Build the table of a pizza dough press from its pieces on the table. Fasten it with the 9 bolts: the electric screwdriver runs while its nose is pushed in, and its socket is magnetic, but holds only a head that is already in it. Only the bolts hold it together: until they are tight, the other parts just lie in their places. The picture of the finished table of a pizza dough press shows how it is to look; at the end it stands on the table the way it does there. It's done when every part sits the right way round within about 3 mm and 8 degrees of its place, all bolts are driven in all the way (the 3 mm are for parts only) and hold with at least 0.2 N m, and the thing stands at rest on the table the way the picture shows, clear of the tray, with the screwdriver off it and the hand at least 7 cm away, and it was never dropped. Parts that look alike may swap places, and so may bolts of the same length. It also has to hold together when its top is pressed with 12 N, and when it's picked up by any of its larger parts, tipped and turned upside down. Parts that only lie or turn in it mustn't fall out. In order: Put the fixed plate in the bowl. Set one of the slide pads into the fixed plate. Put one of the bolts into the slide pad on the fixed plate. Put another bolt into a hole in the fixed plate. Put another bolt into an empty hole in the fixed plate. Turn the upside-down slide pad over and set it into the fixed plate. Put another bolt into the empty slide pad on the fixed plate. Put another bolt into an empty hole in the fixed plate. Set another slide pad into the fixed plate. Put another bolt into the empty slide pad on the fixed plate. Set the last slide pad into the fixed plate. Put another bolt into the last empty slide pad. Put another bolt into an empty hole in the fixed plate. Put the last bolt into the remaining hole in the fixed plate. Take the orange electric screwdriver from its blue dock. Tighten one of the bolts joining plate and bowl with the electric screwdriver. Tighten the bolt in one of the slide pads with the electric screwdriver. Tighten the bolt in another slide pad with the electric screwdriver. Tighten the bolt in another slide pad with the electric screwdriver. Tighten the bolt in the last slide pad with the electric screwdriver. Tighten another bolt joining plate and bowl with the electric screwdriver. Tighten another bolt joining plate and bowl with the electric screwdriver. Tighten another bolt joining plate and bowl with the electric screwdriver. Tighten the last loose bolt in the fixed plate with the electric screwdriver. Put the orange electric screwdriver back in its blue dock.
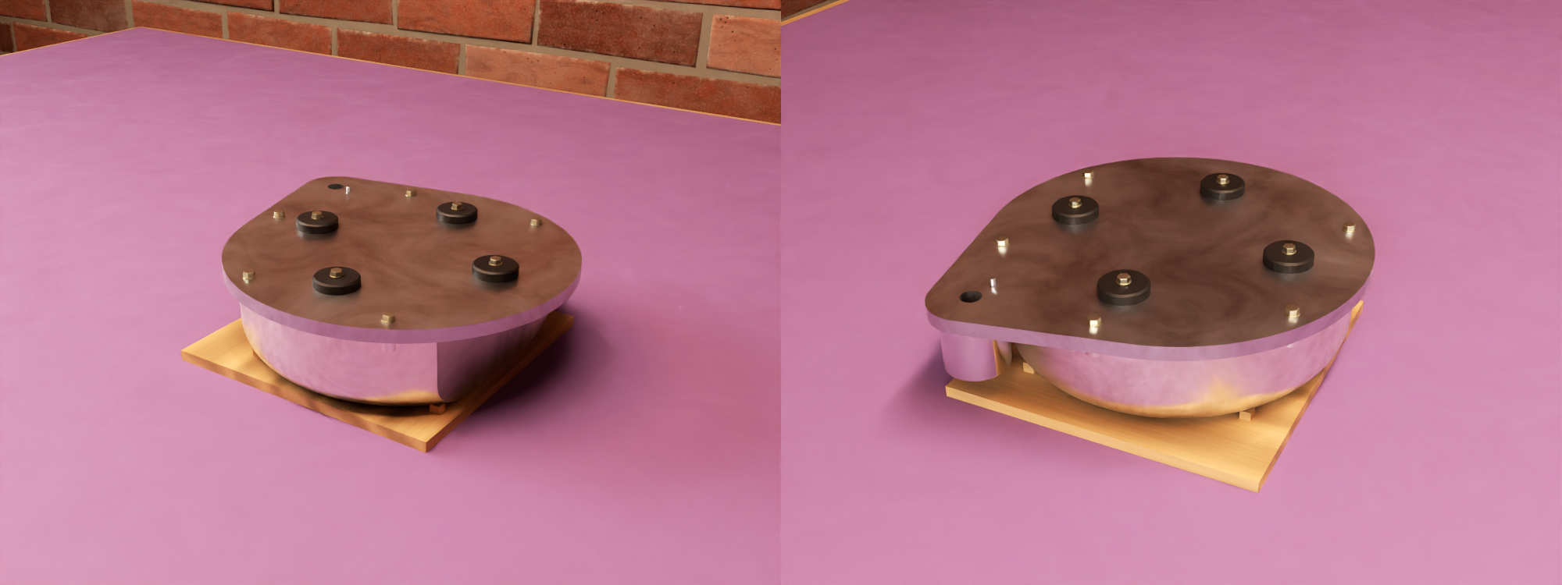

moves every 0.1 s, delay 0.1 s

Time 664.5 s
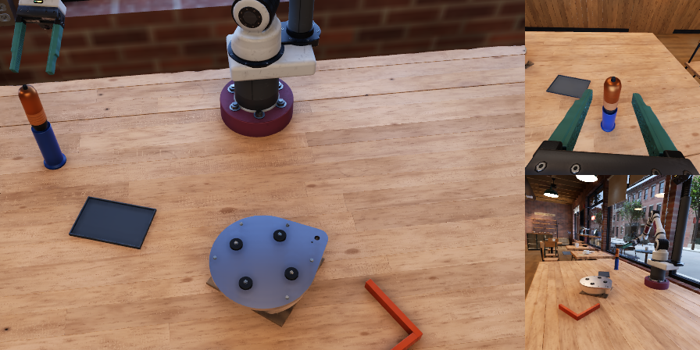C551 R388690468493548413400500508060

hold
hold
hold
hold
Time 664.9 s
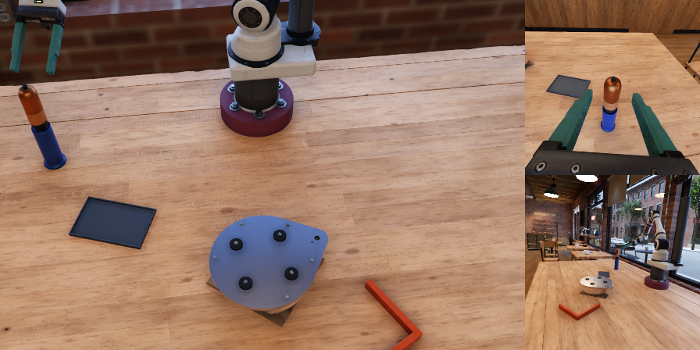C551 R388690468493548413400500508060

done
